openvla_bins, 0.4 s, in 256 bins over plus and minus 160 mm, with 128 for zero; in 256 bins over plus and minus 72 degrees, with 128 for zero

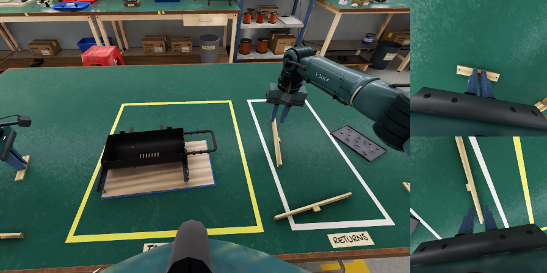R 249 -63 684, -1 70 71, -99 -12 11, 21. L -561 85 602, 1 70 71, 37 66 -65, 7. Base. Camera 504, 0 -71 -71

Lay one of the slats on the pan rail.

128 128 128 128 128 128 48 127 106 107 128 128 128 0 128 128 128
